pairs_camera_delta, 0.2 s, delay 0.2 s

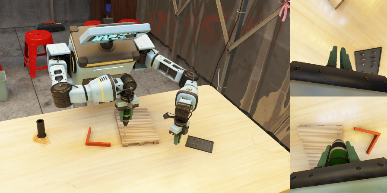R -99 112 1636, -8 84 54, -90 17 -40, 38. L 168 239 1685, -9 84 54, 67 -35 66, 10. Base. Camera 1150, 9 -84 -54

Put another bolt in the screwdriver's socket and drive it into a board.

R: position x=-1 y=+1 z=-2 rotation rx=-0.1 ry=+0.0 rz=+0.1 grip=-37 | L: position x=+0 y=+0 z=+0 grip=+1
